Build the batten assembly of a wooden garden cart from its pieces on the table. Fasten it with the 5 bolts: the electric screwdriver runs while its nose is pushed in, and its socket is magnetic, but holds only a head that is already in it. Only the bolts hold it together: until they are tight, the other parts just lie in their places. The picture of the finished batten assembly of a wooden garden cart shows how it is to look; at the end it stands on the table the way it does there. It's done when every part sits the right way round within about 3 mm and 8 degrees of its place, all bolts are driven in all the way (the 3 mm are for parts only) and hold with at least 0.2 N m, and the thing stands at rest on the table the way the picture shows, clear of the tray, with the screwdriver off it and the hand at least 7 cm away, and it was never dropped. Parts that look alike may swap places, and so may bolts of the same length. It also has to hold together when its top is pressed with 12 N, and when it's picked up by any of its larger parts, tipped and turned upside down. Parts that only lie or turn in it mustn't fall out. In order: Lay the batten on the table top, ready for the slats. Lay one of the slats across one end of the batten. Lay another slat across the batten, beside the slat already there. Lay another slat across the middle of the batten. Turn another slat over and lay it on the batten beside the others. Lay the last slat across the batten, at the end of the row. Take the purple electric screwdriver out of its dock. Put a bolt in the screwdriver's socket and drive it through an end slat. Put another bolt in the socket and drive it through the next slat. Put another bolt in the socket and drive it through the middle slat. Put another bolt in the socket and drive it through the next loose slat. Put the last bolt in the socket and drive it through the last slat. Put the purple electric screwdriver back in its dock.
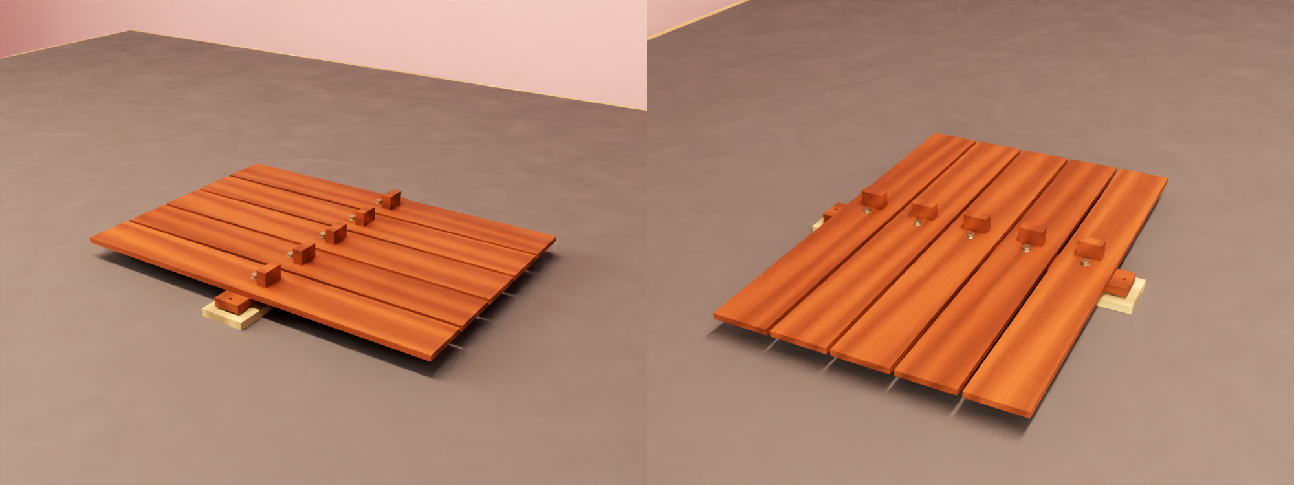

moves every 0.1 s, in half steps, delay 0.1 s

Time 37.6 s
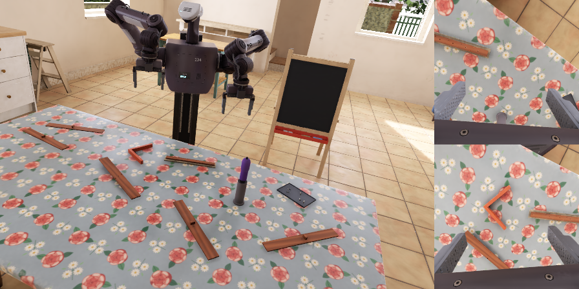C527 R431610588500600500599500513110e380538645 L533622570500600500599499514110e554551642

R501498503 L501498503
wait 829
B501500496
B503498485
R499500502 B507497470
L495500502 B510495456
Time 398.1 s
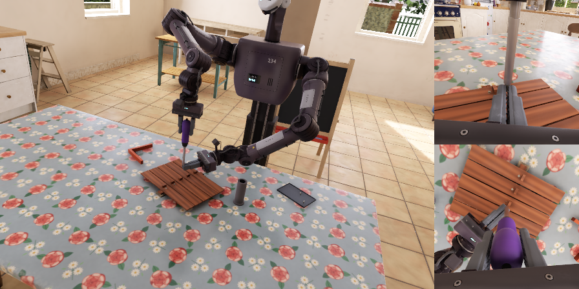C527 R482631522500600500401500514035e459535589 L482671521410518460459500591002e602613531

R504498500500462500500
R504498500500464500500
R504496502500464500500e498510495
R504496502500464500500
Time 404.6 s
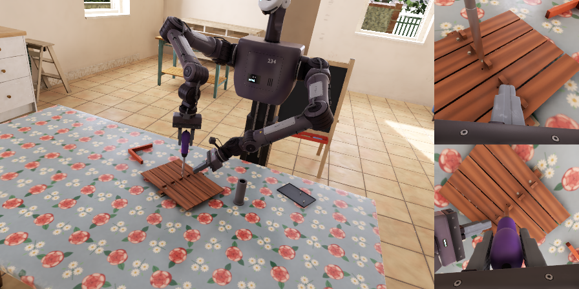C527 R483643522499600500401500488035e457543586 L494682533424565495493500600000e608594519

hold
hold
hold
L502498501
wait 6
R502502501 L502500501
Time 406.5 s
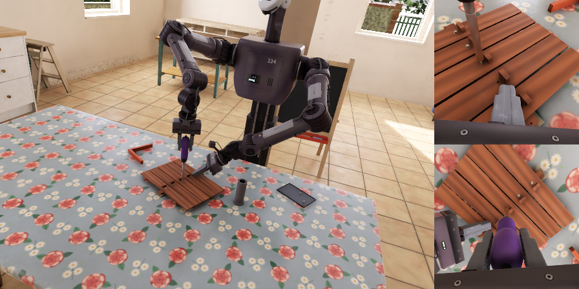C527 R483650522499600500401499488035e458546583 L494686533424564495493500600000e607597521

L501500503
hold
hold
hold
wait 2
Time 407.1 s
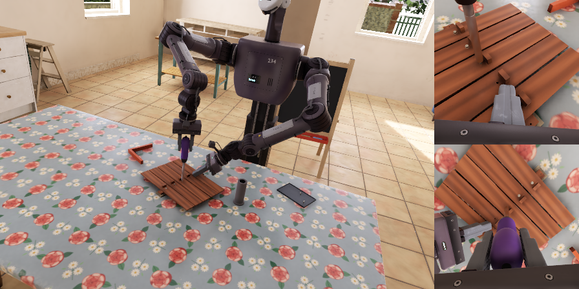C527 R483650522499600501401499488035e457548584 L494686533424564495493500600000e607597521

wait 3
R502498501
R502502501
R502506501498500499500
R502508501
R504508502
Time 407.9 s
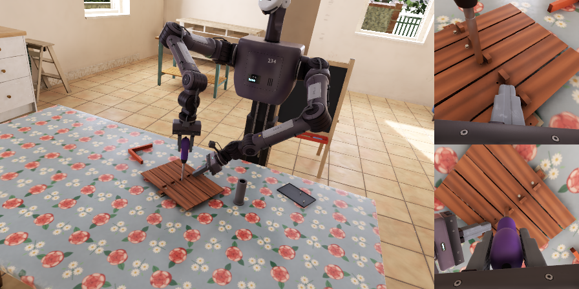C527 R483651522500600500401500488035e457548583 L494686533424564495493500600000e607597521

R504510502
hold
hold
R502506501
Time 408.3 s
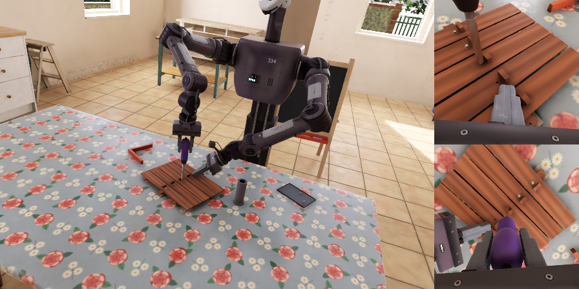C527 R483651522499600500401499488035e457549583 L494686533424564495493500600000e607597521

hold
R502508501
hold
hold
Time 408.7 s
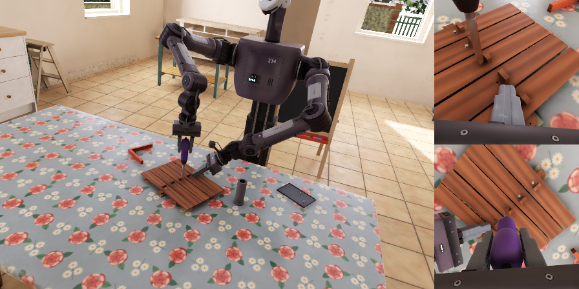C527 R483652522499600501401499488035e457549583 L494686533424564495493500600000e607597521

hold
hold
hold
hold
